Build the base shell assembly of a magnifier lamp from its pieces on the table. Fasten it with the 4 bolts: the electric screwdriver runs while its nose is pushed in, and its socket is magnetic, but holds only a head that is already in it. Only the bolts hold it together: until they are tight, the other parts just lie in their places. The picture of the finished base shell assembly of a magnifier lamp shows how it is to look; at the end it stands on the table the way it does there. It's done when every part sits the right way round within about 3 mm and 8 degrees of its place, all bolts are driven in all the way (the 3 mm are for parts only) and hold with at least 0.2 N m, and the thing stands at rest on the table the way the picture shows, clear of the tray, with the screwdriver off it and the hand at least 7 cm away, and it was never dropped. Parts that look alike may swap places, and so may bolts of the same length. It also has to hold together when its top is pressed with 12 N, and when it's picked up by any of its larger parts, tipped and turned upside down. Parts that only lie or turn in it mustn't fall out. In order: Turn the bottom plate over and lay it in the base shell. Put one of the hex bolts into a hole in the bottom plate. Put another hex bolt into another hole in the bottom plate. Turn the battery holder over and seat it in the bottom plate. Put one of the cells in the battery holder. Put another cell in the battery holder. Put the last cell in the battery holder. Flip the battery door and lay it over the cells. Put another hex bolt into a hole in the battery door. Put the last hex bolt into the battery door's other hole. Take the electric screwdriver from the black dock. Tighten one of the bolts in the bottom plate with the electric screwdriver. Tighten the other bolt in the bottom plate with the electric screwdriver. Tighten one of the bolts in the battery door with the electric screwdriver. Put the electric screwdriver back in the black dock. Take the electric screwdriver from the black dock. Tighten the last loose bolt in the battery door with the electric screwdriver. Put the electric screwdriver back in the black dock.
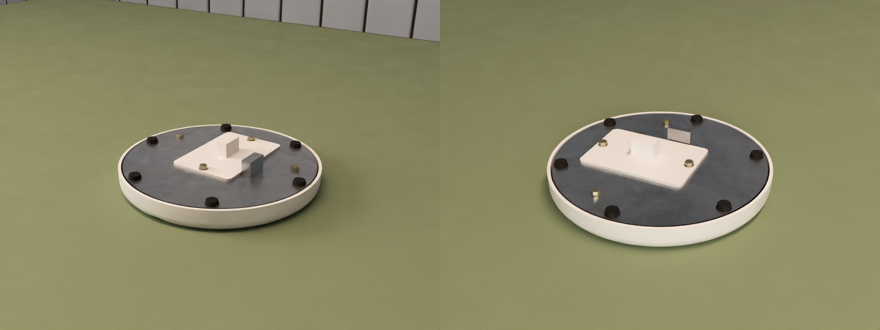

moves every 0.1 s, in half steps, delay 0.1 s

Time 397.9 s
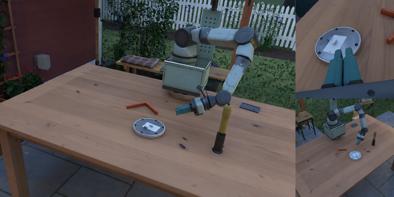C526 R537651525406535501503504600006e620570566

R418526449506498522500
R433540459505498519500
R460544474503498512500
R480542487
R496528495
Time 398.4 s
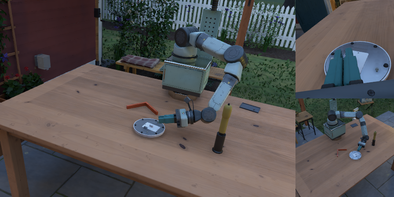C526 R520659515402518502502500600006e610589558

R500516500500500500500
hold
hold
hold
hold
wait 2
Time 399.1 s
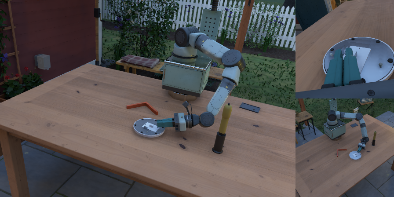C526 R519662514402518502502500600006e610591558

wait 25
R500502500
R500506497
R500508497
R498508499
R497508500
R500508500
